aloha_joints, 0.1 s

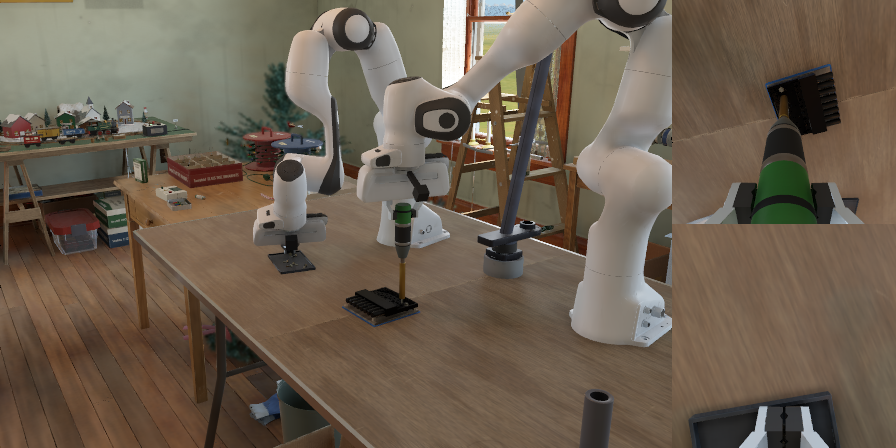R joints -14 19 6 152 -61 30 -18, 398 -427 18, -16 -39 -91, -93 38 0, 2. L joints 25 -11 22 147 6 44 -63, 362 47 232, 0 0 -100, 97 -26 0, 35. Camera 1202 1146 635, -50 -82 -30, -85 52 -2
[0.431, -0.199, 0.378, 2.563, 0.102, 0.770, -1.105, 0.44, -0.252, 0.325, 0.099, 2.657, -1.061, 0.525, -0.311, 0.02]

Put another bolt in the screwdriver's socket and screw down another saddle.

[0.430, -0.198, 0.379, 2.565, 0.100, 0.766, -1.103, 0.00, -0.252, 0.325, 0.099, 2.657, -1.062, 0.525, -0.311, 0.00]
